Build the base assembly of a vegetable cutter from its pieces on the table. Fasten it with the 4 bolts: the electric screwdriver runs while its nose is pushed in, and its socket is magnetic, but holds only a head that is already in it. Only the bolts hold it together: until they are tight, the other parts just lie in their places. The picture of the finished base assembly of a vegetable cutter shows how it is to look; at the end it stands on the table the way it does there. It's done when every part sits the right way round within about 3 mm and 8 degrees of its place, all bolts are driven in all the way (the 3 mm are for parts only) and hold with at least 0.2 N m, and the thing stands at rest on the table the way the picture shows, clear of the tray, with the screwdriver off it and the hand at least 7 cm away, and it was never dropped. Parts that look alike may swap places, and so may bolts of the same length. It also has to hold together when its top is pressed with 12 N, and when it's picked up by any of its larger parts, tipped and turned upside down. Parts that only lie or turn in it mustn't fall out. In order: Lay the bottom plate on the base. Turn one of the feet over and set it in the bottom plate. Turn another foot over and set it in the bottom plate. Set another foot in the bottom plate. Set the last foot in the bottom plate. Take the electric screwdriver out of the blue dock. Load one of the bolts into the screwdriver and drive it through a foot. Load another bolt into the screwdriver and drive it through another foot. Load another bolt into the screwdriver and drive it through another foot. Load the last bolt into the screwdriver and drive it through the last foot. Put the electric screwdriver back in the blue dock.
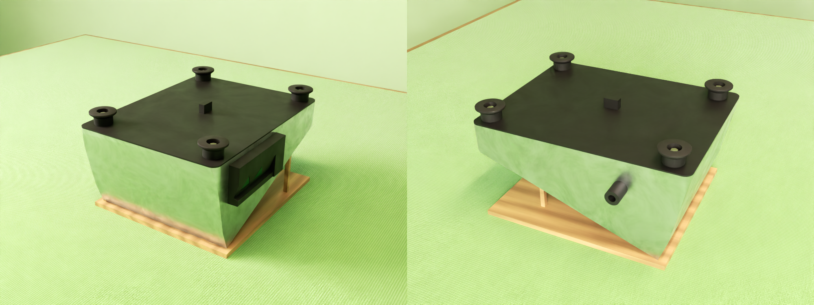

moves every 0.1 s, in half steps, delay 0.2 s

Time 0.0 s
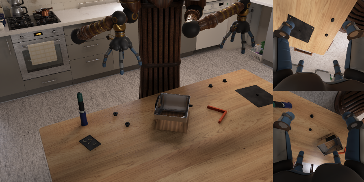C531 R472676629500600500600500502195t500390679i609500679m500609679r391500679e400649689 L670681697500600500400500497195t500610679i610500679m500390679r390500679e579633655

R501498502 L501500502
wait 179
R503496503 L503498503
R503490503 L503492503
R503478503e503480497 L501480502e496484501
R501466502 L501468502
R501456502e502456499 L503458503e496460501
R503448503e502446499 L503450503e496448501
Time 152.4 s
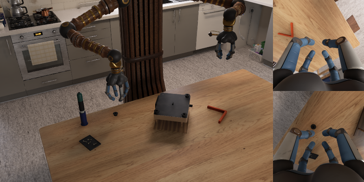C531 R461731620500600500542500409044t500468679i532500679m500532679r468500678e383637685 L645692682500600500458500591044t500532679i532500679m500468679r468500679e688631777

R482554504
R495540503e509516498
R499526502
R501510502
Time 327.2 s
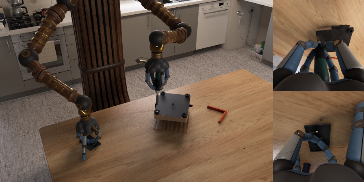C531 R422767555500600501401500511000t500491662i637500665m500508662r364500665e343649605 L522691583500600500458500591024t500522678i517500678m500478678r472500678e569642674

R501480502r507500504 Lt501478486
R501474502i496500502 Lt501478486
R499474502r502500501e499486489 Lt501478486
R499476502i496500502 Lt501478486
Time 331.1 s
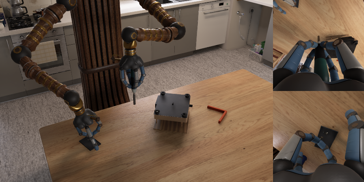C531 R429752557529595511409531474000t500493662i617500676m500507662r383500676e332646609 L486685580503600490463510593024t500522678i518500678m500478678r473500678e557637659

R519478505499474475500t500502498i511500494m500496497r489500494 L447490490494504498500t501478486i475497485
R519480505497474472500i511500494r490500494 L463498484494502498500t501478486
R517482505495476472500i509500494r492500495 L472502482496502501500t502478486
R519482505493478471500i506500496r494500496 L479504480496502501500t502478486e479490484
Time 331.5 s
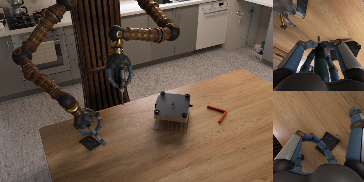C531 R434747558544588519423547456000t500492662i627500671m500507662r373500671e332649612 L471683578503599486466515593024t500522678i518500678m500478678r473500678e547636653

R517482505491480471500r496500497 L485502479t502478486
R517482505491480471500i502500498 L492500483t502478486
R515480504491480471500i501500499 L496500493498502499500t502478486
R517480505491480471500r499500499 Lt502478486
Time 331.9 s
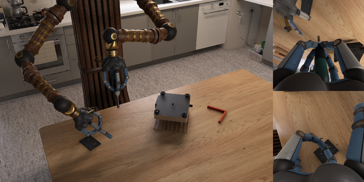C531 R438743558558578524445560442000t500492662i636500665m500507662r364500666e332656617 L466685572504599483467517593024t500522678i518500678m500478678r473500678e543634649

R519480505491480471500e525520500 Lt502478486
R519480505491480471500 Lt502478486
R517480505489480470500 Lt502478486
R515480504489482470500 Lt502478486
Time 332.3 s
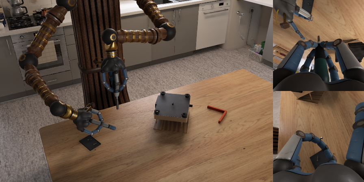C531 R442739559570565530469565431000t500493662i637500665m500507662r363500665e335662620 L465685571504598483468518593024t500522678i518500678m500478678r473500678e542634649

R517480507487486470500 Lt502478486
R519480507486488469500 Lt502478486
R520480510486488469500 Lt502478486r537501475
R521478508486490469500 Lt502478486
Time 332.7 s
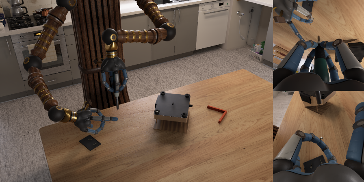C531 R446735559578552535492564424000t500493662i637500665m500507662r363500665e341667622 L465685571504598483468518593024t500522678i518500678m500478678r473500678e542634649

R521480506486492469500 Lt502478486
R521480508484492467500 Lt502478486
R519480507484492467500e537512493 Lt502478486
R517482505484492469500 Lt502478486
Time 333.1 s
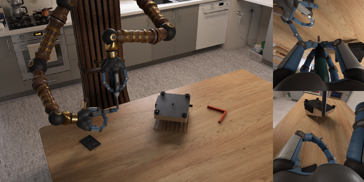C531 R451729560586534537515553416000t500493662i637500665m500506662r363500665e346672624 L465685571504598483468518593024t500522678i518500678m500478678r473501678e542634649

R519482505484492469500 Lt502478486
R521484506486492467500 Lt502478486
R523486508486494467500 Lt502478486
R524490513484496469500 Lt502478486
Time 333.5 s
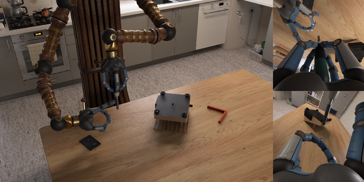C531 R454725561590519539530538413000t500493662i637500665m500506662r363500665e354675624 L465685571504598483468518593024t500522678i518500678m500478678r473501678e542634649

R523496515484498469500 Lt502478486
R521496514485500471500 Lt502478486m497539470
R519498513488500474500 Lt502478486
R516498510491500479500 Lt502478486
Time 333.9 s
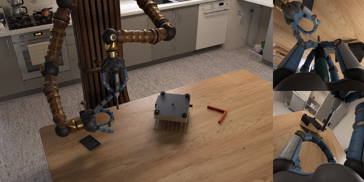C531 R460723563591498542542516410000t500493662i637500664m500506662r363500665e364677622 L465685571504598483468518593024t500522678i518500678m500478678r473501678e542634649

R512498509493502486500 Lt502478486
R506496508496502493500 Lt502478486
R503496505497500497500 Lt502478486
L499494504t502478486
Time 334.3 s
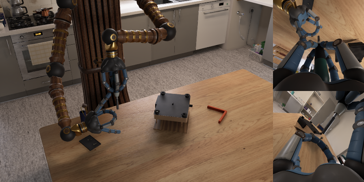C531 R463722564590486542542502409000t500493662i637500665m500506662r363500665e372678621 L465685571504598483468518593024t500522678i518500678m500478678r473501678e542634649

Lt502478486
Lt502478486
Lt502478486r537500474
Lt502478486
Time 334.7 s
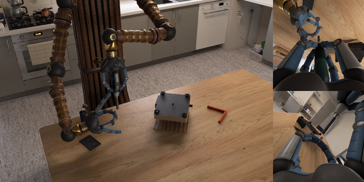C531 R463722564590486542542500409000t500493662i637500665m500506662r363500665e373678620 L465685571504598483468518593024t500522678i518500678m500478678r473501678e542634649

Lt502478486
Lt502478487i476497486
Lt502478487
Lt502478486
Lt502478486
Lt502478486
Lt502478486
Lt502478486
Lt502478486
Lt502478486
Lt502478486
Lt502478486
Lt502478486
Lt502478486
Lt502478486
Lt502478486
Lt502478486
Lt502478486
Lt502478486
Lt502478486
Lt502478486
Lt502478486
Lt502478486
Lt502478486
Lt502478486
Lt502478486
L500496500502504501500t502478486
L497496497502508501500t502478486
L495496497502510499500t502478486
L494496498502510499500t502478486
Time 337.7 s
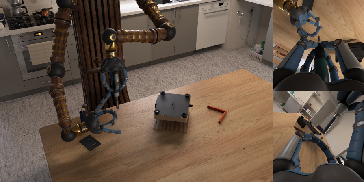C531 R463722564590486542542500409000t500493662i637500665m500506662r363500665e373678620 L465685571503599483469517594024t500522678i518500678m500478678r473501678e541634649

L494496498502510501500t502478486
L494496498504510501500t502478486
L497496497504510501500t502478486
L497496495502510501500t502478486
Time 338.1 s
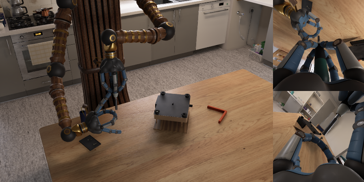C531 R463722564590486542542500409000t500493662i637500665m500506662r363500665e373678620 L463685570503599485476515596024t500522678i518500678m500478678r473501678e540632647

L497496495502510499500t502478486
L497496497502510499500t502478486
L498500499t502478486
L499502502500502500500t502478486
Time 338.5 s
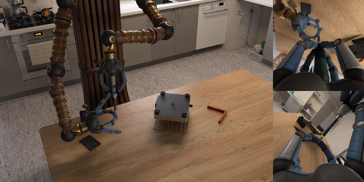C531 R463722564590486542542500409000t500493662i637500665m500506662r363500665e373678620 L462686568501599488484512598024t500522678i518500678m500478678r473501678e538631646

L501502502500502500500t502478487i476498486
Lt502478487
R501496504 L499498504t502478486
L499498504t502478486
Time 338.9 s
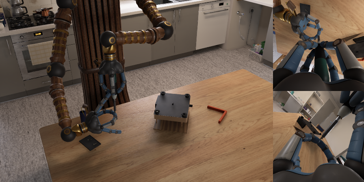C531 R463722564590486542542500409000t500493662i637500665m500506662r363500665e373678620 L462686567501599488487512598024t500522678i518500678m500478678r473501678e537631646

L499498504t502478486
L501500502500502500500t502478486
L504500501502510501500t502478486m496539470
L506500500504516501500t502478486
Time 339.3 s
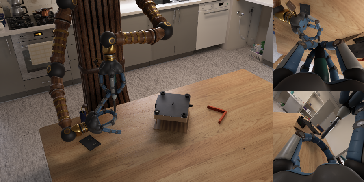C531 R463722564590486542542500409000t500493662i637500665m500506662r363500665e373678620 L462687567501599488487512599024t500522678i518500678m500478678r473501678e537631646

Rm501497498 L506498500504520501500t502478487e501490496
L504498501503520503500t502478487
L504500501503520503500t502478487
L504500501504520501500t502478487
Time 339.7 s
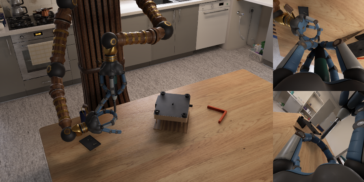C531 R463722564590486542542500409000t500493662i637500665m499506662r363500665e373678620 L462688567500600491498509600024t500522678i518500678m500478678r473501678e538630645

Rm502497498 L504500499504520501500t502478487
L502498499503520503500t502478487
L503498497503520503500t502478487
L505500497503520503500t502478487e495488495
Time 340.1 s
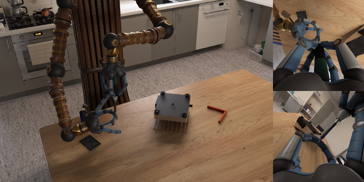C531 R463722564590486542542500409000t500492662i637500665m499506662r363500665e372678621 L463688566497600493514507599024t500522678i517500678m500478678r472501678e538629645

L504500499501520502500t502478487m497539470
L504500499501520502500t502478487r538499474
L504500499503520503500t502478487
L502500499503520503500t502478487
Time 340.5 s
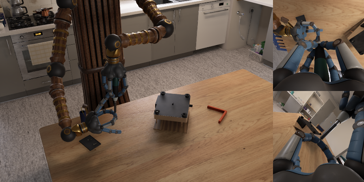C531 R463722564590486542542500409000t500492662i637500665m500507662r363500665e373678620 L464688565495600496529505596024t500522678i517500678m500478678r472501678e538627645

Rt500503498 L502500499502520501500t502478487
L502500499502520501500t502478487
L502500499501520502500t502478487
L502500501501514502500t502478487
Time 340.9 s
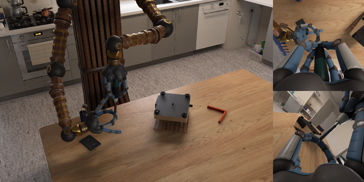C531 R463722564590486542542500409000t500492662i637500665m500507662r363500665e373678620 L464689564493600500542503591024t500522678i517500678m500478678r472501678e537626644

L501498504500494500500t502478487
L499498510496476499500t502478487
L497498512494468498500t502478487e507508504
Re506492487 L497498512494466498500t502478487
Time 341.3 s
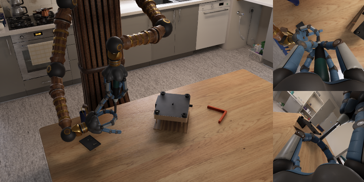C531 R463722564590486542542500409000t500492662i637500665m500507662r363500665e373678620 L464689563493600502550502587024t500522678i517500678m500478678r472501678e536626643

R501494504 L497498512494468498500t502478487
L495498509494468498500t502478487
L495500509495466497500t502478487
Rm502495497 L495498511495468497500t503478487
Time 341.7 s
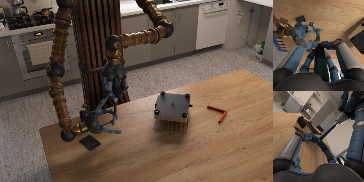C531 R463722564590486542542500409000t500492662i637500664m500507662r363500665e372678620 L464689565495600496527505596024t500522678i517500678m500478678r472500678e538628645

Rt500504497i499500501m502495496r501500501 L495498511494468498500t503478487
Rt500505496i498500501m502494495r502500501 L495500511496470499500t503478487
Ri497500502r503500502 L498500508498484499500t503478487e495500497
Rm502494496 Lt503478487
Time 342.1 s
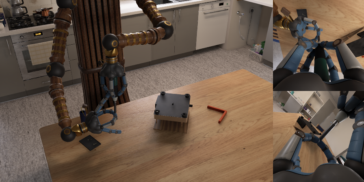C531 R463722564590486542542500409000t500492663i637500665m500507662r363500665e372678620 L463689566499600491502509600024t500522678i517500678m500478678r472500678e537631646

L501498504500500500500t503478487
Rt500504497 Lt503478487
Lt503478487
Lt503478487
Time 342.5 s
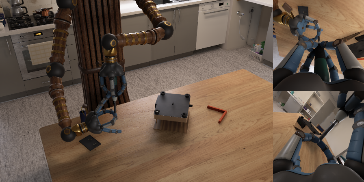C531 R463722564590486542542500409000t500492662i635500666m500507662r366500666e372678620 L462689567500600490494510599024t500522678i517500678m500478678r472500678e537631645

Lt503478487
Ri499500501r501500501 Lt503478487
Ri497500502r503500502 Lt503478487
Ri494500504r506500504 Lt503478487
Ri492500505r508500505 Lt503478487r538500474
Ri492500505m502495497r508500505 Lt503478487
Rt499503498i492500505m502497498r508500505 Lt503478487
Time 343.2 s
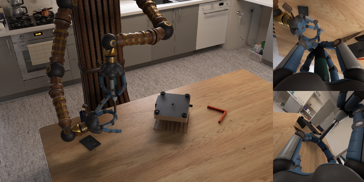C531 R463722564590486542542500409000t500492662i632500668m500507662r370500669e372678620 L462689567500600490494510599024t500522678i517500678m500478678r472500678e538631646

Rr505500502 Lt503478487
Ri495500503m503498498r500500499 Lt503478487
Rt499502499i498500501m502498499r496500497 Lt503478487
Ri500501500r493500496 Lt503478487
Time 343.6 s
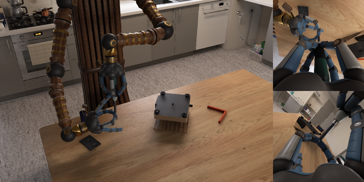C531 R463722564590485542542500409000t500492663i629500670m500507662r378500674e372678620 L462689567500600490494510599024t500522678i517500678m500478678r472500678e538631646

Ri502500499m502499499r493500496 Lt503478487
Ri503500498r493500497 Lt503478487
Ri503500498r495500497 L499494502t503478487
Ri503500498r496500498 L499486502t503478487
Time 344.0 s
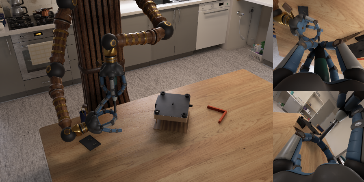C531 R463722564590485542542500409000t500492663i631500669m500507663r372500670e372678620 L462689567500600490494510599024t500522678i517500678m500478678r472500678e538631646

Rt500501499r498500498 L499478502t503478487
Ri502500498m500498499r497500498 L499476502t503478487
L499478502500498500500t503478487
Ri501500499 L499482504498496499500t503478486i476497485
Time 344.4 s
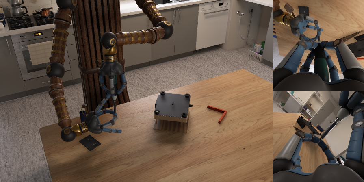C531 R463722564590485542542500409000t500492663i634500667m501508663r366500667e372678620 L462687567500600490494509599024t500522678i517500678m500478678r472501678e537630645

R501498504 L501486504498494499500t503478486
L502490507498490499500t503478487
Ri501500500 L504492509496488499500t503478487
L504494509497490497500t503478487
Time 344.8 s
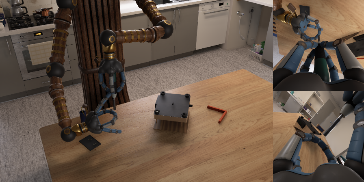C531 R463722564590486542542500409000t500492663i636500666m501508663r364500666e372678620 L462684567501599490491510599024t500522678i517500678m500478678r472501678e537629645

L504494509497490497500t503478487
L504496509496490499500t503478487
Ri501500499r499500499 L504496509498490499500t503478487
L502494509498490499500t503478487
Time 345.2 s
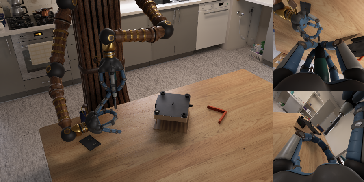C531 R463722564590486542542500409000t500492663i637500665m501508663r364500666e372678620 L462684568503599488484513598024t500522678i517500678m500478678r472501678e538629645

Rm499498499 L502494509496490499500t503478487e499496498
Ri499500500 L502494509497490497500t503478487
L502494509499490498500t503478487
L502494509498490499500t503478487
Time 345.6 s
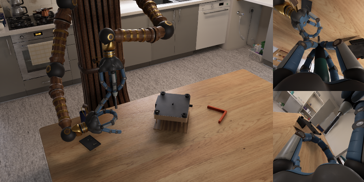C531 R463722564590486542542500409000t500492663i638500665m501508663r363500665e372678620 L463683569505599485475515596024t500522678i517500678m500478678r472501678e538630646

L502494509496490499500t503478487
L504494507496490499500t503478487
L502494507t503478487
Lt503478487
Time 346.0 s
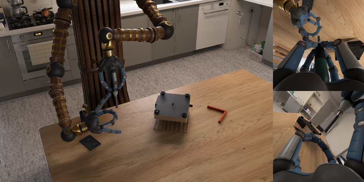C531 R463722564590486542542500409000t500492663i636500665m500508663r363500665e372678620 L463683570507598484469517593024t500522678i517500678m500478678r472501678e538631646

Lt503478487
L501496502t503478487
Lt503478487
Lt503478487
Lt503478487
Lt503478487
Lt503478487
Lt503478487
Lt503478487
Lt503478487
Lt503478487
Lt503478487
Lt503478487
Lt503478487
Lt503478487
Rm499498498 Lt503478487
Lt503478487
Lt503478486
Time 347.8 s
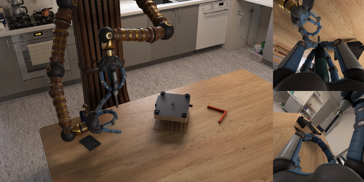C531 R463722564590486542542500409000t500492663i636500665m500508663r363500665e372678620 L463683570508598484466518592024t500522678i517500678m500478678r472501678e538631646

Lt503478486
Lt503478487
Lt503478487
Lt503478487
Lt503478487
Lt503478487
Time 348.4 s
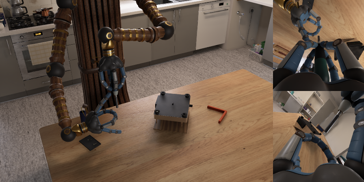C531 R463722564590486542542500409000t500492663i636500665m500508663r363500665e372678620 L463683570508598484466518592024t500522678i517500678m500478678r472501678e538631646

Lt503478487
Lt503478487
Lt503478487i475498485
Lt503478487
Lt503478487
Lt503478487
Lt503478487
L498502499502502501500t503478487
L497508497504506501500t503478487
L495510497504508501500t503478487
L495510497504508501500t503478487
L495510497504508501500t503478487
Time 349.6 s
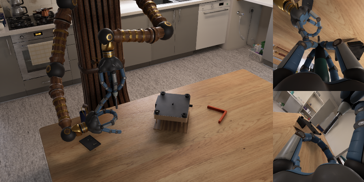C531 R463722564590486542542500409000t500492663i636500665m500508663r363500665e372678620 L463684569507599485469516594024t500522678i517500678m500478678r472501678e538631646

L497508497501506502500t503478487
L500508500t503478487
L501506502500502500500t503478487
L501502502t503478487
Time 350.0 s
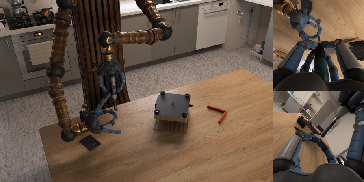C531 R463722564590486542542500409000t500492663i636500665m500508663r363500665e372678620 L461687568505599487474513595024t500522678i517500678m500478678r472501678e536632645

L501498502t503478487
L501498502t503478487
L501500502t503478487
Lt503478487
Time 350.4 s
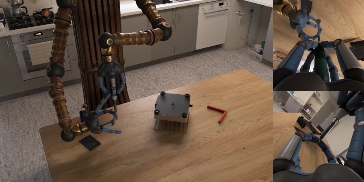C531 R463722564590486542542500409000t500492663i636500665m500508663r363500665e372678620 L461689568505599487474513596024t500522678i517500678m500478678r472501678e536632645

Rm501498498 L501498502502502501500t503478487
L504498501504512501500t503478487e497488495
L507496498504524501500t503478487
L507496498503528503500t503478487
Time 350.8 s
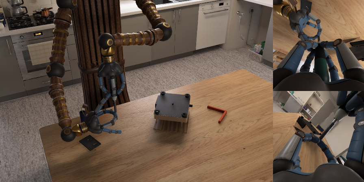C531 R463722564590486542542500409000t500492663i636500665m500508663r363500665e372678620 L461689568505599488475513596024t500522678i517500678m500478678r472501678e535632645

L506496500503528503500t503478486
L506496500503528503500t503478486
L506498500503528503500t503478487
L507498498504528501500t503478487
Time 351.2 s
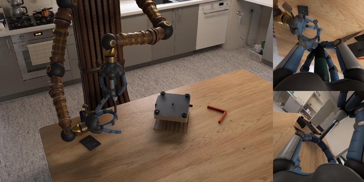C531 R464722564590486542542500409000t500492662i636500665m500508663r363500665e372677620 L463689567500600491497509600024t500522678i517500678m500478678r472501678e537630645

L507496498504528501500t503478487e498486493
L507496498503528503500t503478487r538500474
L507498496505528503500t503478487
L505498497503528503500t503478487
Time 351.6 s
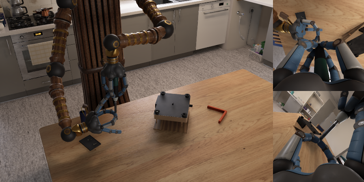C531 R463722564590486542542500409000t500492663i636500665m500508663r363500665e372678620 L464689565497600495519506598024t500522678i517500678m500478678r472501678e538629645

L502498499504526501500t503478487
L502498499504526501500t503478487
L503498497503528503500t503478487e488486491
L503498497503528503500t503478487
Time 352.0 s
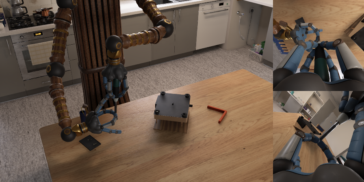C531 R463722564590486542542500409000t500492663i636500665m500508662r363500665e372678620 L464689564494600499539503592024t500522678i517500678m500478678r472501678e537627644

L503498497503528503500t503478486
Rm501498499 L503498497503528503500t503478486
L502498499504522501500t503478486m496539470
L499496504500498500500t503478487
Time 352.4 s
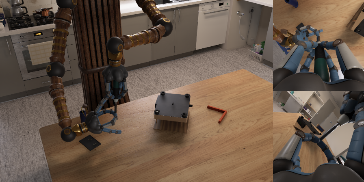C531 R463722564590486542542500409000t500492662i636500665m500508662r363500665e372677620 L465690563492600503558502581024t500522678i517500678m500478678r472501678e536625643

L499496510496476499500t503478487
L501496513494468498500t503478486e511506505
L499496512495466497500t503478486
L497496512495466497500t503478486
